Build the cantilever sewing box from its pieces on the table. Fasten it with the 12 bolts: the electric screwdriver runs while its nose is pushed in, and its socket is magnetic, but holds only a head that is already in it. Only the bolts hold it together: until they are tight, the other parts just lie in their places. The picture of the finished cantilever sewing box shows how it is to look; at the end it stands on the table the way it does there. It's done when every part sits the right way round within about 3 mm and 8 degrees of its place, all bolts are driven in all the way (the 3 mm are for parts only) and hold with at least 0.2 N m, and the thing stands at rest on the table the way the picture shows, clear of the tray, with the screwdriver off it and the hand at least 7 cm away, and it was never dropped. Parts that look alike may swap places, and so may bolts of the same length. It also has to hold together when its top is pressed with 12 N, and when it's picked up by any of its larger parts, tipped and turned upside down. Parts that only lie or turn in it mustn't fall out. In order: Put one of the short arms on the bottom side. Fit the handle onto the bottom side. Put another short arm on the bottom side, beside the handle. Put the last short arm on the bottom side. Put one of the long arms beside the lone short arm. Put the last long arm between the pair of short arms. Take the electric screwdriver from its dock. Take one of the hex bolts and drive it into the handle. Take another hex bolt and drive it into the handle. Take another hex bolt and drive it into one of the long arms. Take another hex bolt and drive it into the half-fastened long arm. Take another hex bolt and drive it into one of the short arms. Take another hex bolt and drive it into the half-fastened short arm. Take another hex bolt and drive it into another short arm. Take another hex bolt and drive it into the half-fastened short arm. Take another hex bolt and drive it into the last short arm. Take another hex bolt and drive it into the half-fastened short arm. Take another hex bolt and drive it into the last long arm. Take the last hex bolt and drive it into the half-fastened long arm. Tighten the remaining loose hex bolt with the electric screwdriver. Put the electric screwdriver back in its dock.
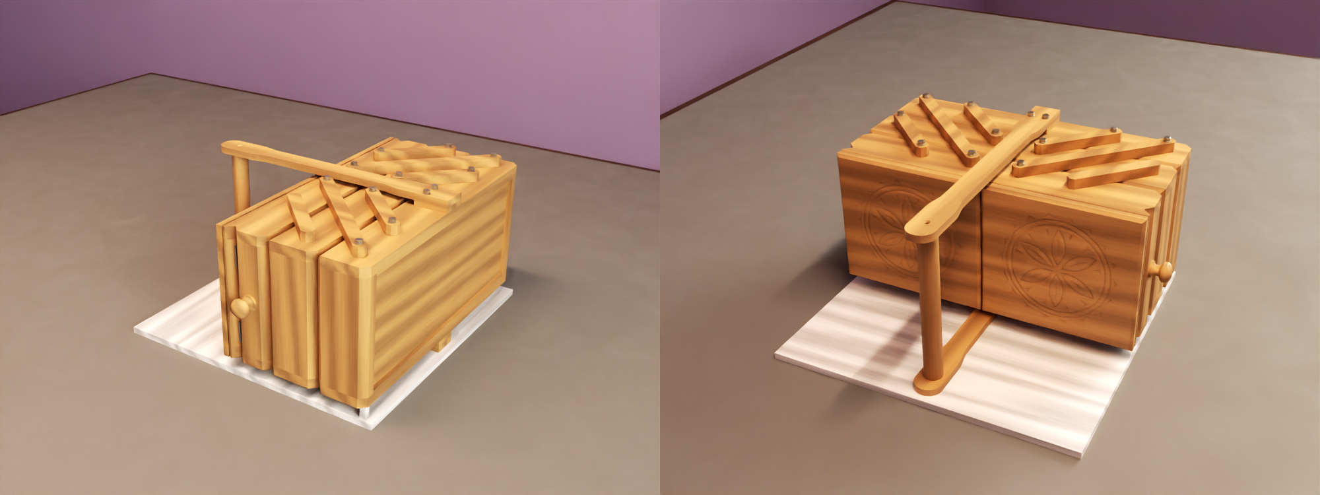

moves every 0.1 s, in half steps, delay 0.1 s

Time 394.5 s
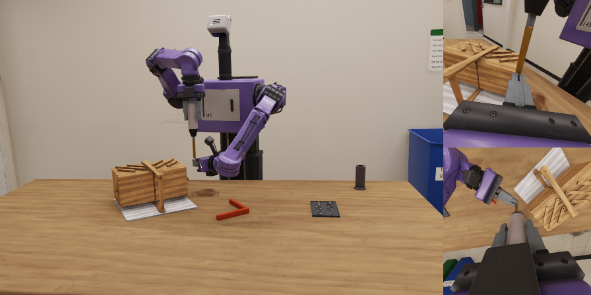C513 R470562631500600500401500515036e431507706 L469603632442516580581500559002e544546641

R499502502 L501498503
hold
hold
R500502500
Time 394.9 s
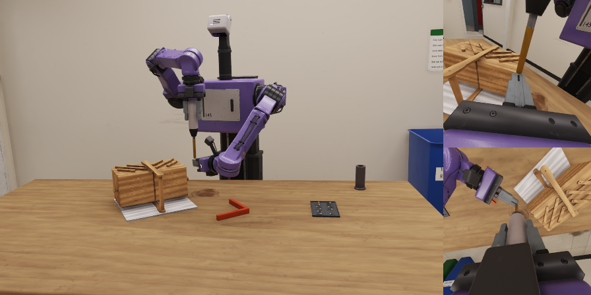C513 R470562631500600500401500515036e431507706 L469603632442516580581500559002e544546641

R500502500
hold
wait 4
R500504500e493506496
R500510500
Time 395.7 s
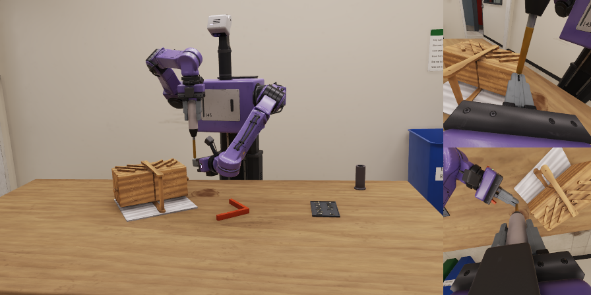C513 R470562631500600500401500515036e431507706 L470603632442516580581500559002e544546641

R500512500
hold
hold
hold
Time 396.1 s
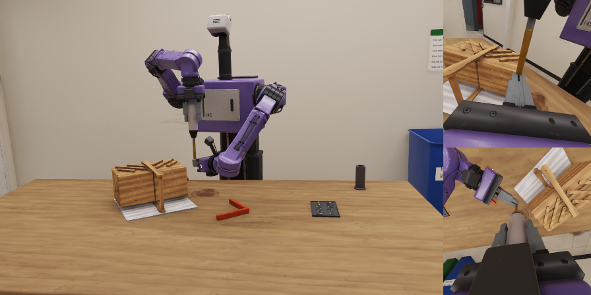C513 R470563631500600501401500515036e430508705 L470603632442516580581500559002e544546641

hold
R500496500
R500494500
hold
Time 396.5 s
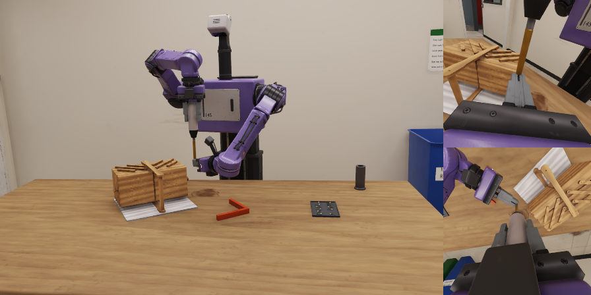C513 R470562631500600501401500515036e430508705 L469603632442516580581500559002e544546641

hold
R502498501
hold
hold
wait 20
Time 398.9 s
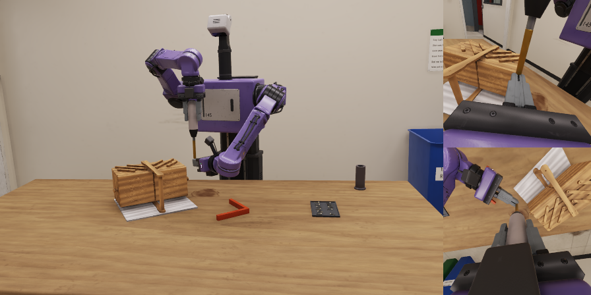C513 R470562631500600501401500515036e430508705 L470603632442515580581500559002e544546641

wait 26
L499498502500500500514
L499498502500500500512
hold
L502500501
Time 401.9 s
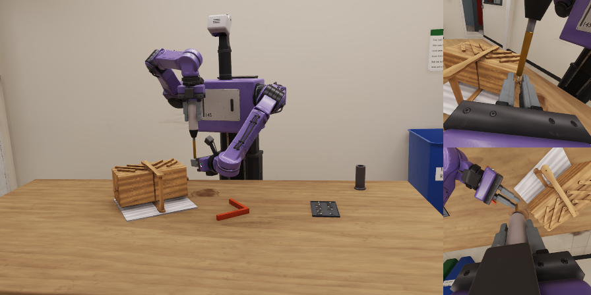C513 R470563631500600500401500515036e430508705 L469603632442515580581500559014e544545641

hold
hold
R496492503 L506500494
R493484505 L513498484
R473478515 L531500472497498496500
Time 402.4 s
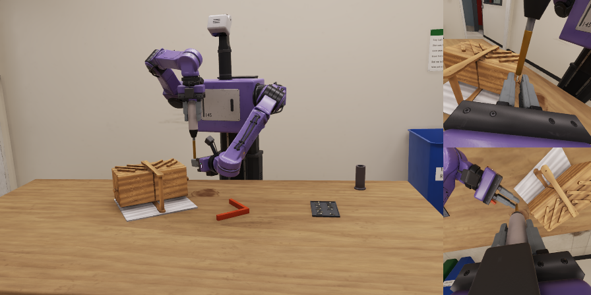C513 R469562631500600500401500515036e430507706 L470603631442515580581500559014e545546641

R447478530 L560504462492494489500
R420482545 L589516462485490478500
R400486557e410482560 L611528467479484468500
R388490564 L627536476475482461500
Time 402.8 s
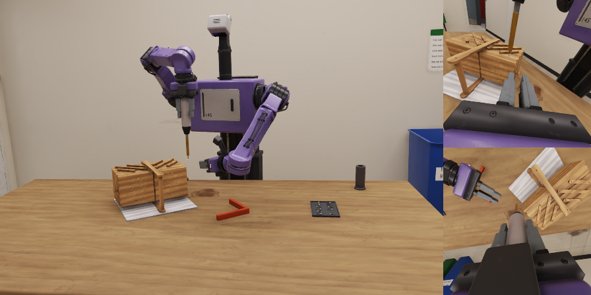C513 R459559637500600500401500515036e420504712 L482605625440526576578496563014e551541641

R381494567 L637542479472480460500
R379496566e408498577 L643544480471480457500
R381498567 L645544481469480456500
R380498569 L645544481470482454500
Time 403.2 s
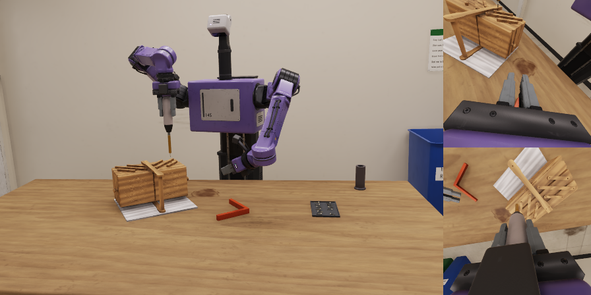C513 R440559647500600499401500515036e405503724 L504612622441550563568490573014e561527644

R379498571e423516583 L643546480470482454500
R386502567 L643546480470480454500
R395512559 L644544479469480456500
R419518544 L647544478469480456500
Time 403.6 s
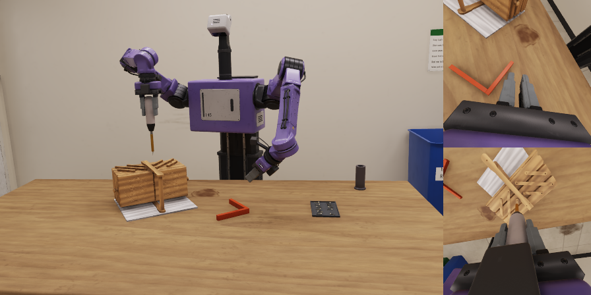C513 R421559658500600499401500515036e393506737 L527619618450573546556487582014e566517648

R448522528 L648544479469480456500e495460522
R473518515 L649542477470480454500
R490512506 L649540477470480454500
L648540476470480454495
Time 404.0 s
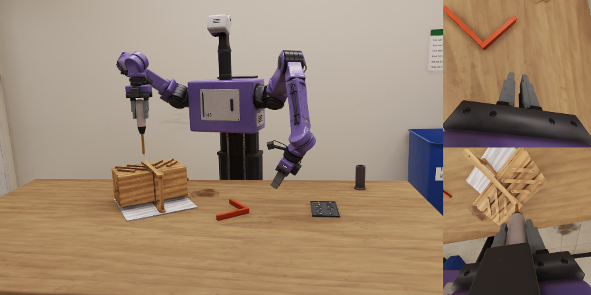C513 R415563661500600500401500515036e390508741 L547625615463588530545488589014e566512651

L649538477470480454500
L648538476470480454500
L648536476470480454500
L635534478473482458500
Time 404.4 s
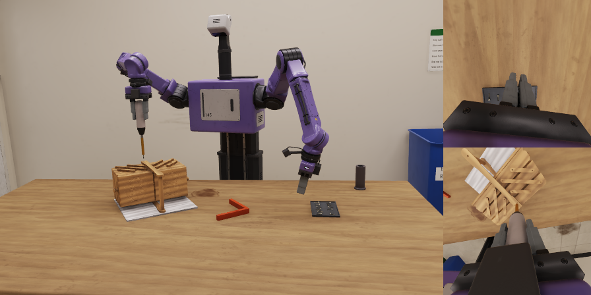C513 R415563661500600500401500515036e389508742 L574633611486598510531494595008e564511652

L610526483478486465500
L577516488484490475500
L544508494
hold
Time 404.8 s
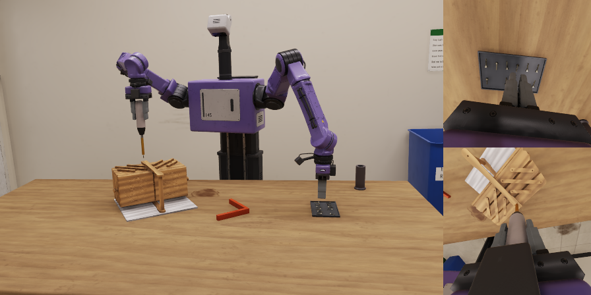C513 R415563661500600500401500515036e389508742 L588636609501600500524500597008e564512651

hold
L501500498
hold
hold
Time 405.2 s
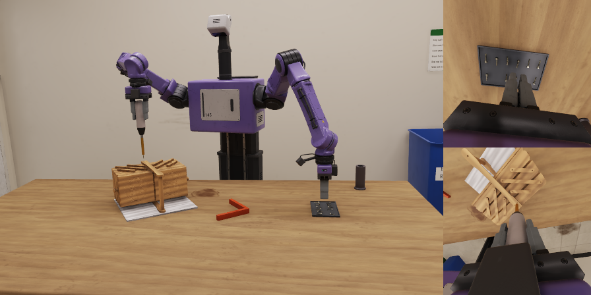C513 R415563661500600500401500515036e389508742 L589636609502600499523500597008e564512651

L500500500
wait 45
L499504502
R498502504 L492524502500504500500
R495506504 L485544503500508500500
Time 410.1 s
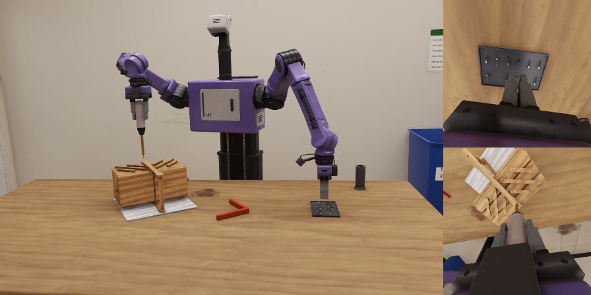C513 R415563661500600500401500515036e389508742 L589636609502600499523500597008e564513650

R495510504 L486546501
R496512503 L490536501
R499514502 L497520501
R500514500e492512498
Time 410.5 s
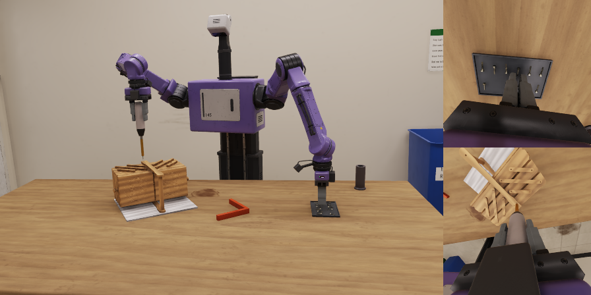C513 R414565662500600500401500515036e389509742 L587643609502600500526500596008e564517648

R502514501
R500512500
R499508502
hold
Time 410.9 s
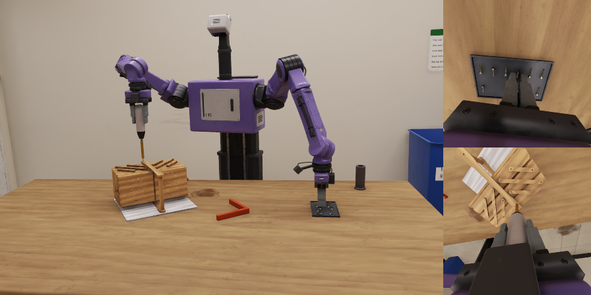C513 R414567662500600500401500515036e388511742 L587644609502600499527500596008e564517648

hold
hold
hold
hold
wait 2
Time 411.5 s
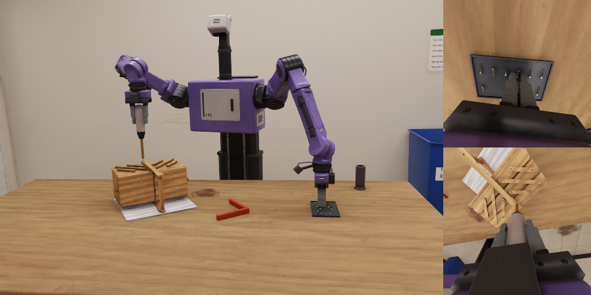C513 R414568662500600500401500515036e387511742 L587644609502600499527500596008e564517648

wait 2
R500502500
R500498500 L498502499
R500496500 L498508499
L498514499
L500514500
L500510500
R502500501 L500506500500502500492
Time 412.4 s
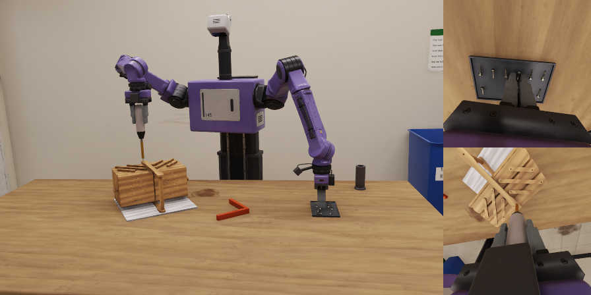C513 R414567662500600500401500515036e388511742 L587646609502600499527500596008e564519647

R502502501
R502504501 L500502500
R501504498
hold
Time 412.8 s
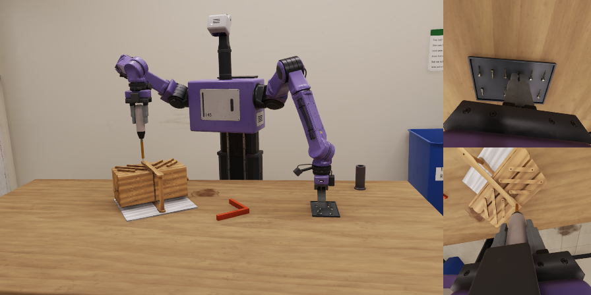C513 R414567662500600500401500515036e388511742 L587646609502600499527500596002e564519647

hold
R500504500
hold
hold
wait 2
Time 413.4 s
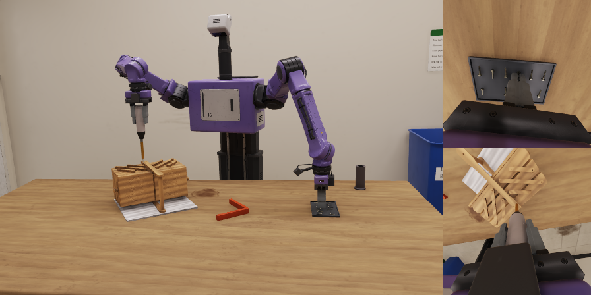C513 R414568662500600500401500515036e388511742 L587646609502600499527500596002e564519647

hold
hold
hold
hold
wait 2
